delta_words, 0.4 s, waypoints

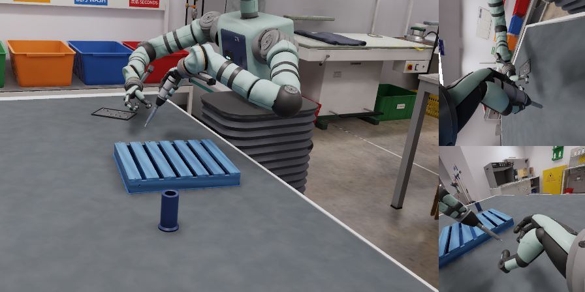R -219 473 1581, 66 53 -54, -61 -3 -79, 28, tips 13 11 90, 13 68 91, 5 37 63. L -144 396 1533, -48 88 -2, 42 21 -88, 26, tips 13 -18 104, 20 -56 105, 6 -57 105. Base. Camera 567, 3 35 94, 100 -9 0

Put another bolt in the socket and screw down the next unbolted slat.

R right 55 up 48 near 105 tipnear 4 cw 13 tipright 6 close 1t500500500i500500500m500500500 L right 7 up 17 near 54 tipaway 6 ccw 20 tipright 13 close 15t501475492i498514495m499512495 B500500500
